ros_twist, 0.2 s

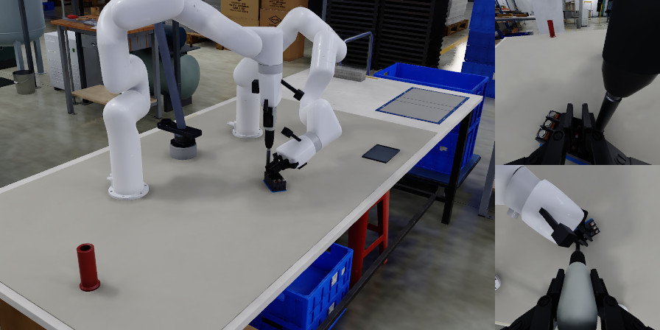R 373 5 227, 3 1 -100, 34 -94 0, 36. L 402 -2 62, -32 -89 -33, -94 34 0, 13. Camera 1234 -1352 788, -52 75 -41, 82 58 2

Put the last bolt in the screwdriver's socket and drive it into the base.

right_twist: {linear: {x: -0.006, y: 0.000, z: 0.010}, angular: {x: 0.00, y: 0.00, z: 0.00}}
right_gripper: {position: 0.000}
left_twist: {linear: {x: 0.000, y: 0.000, z: -0.011}, angular: {x: 0.00, y: 0.00, z: 0.00}}
left_gripper: {position: 0.013}
